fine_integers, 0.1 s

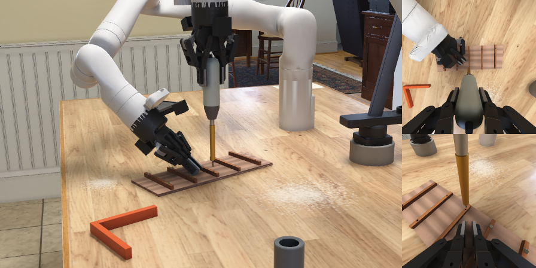R 431 -5 33, -64 37 -68, 50 87 0, 10. L 384 15 232, 0 0 -100, -94 -34 0, 36. Camera 678 1230 450, -21 -94 -27, -97 22 -3
43098,-546,3254,-6017,-22524,-2622,988,38375,1543,23173,-25742,17985,-25,3563

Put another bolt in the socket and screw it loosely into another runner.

43043,-627,2768,-6045,-22531,-2600,1000,38376,1545,22673,-25740,17991,-37,2583
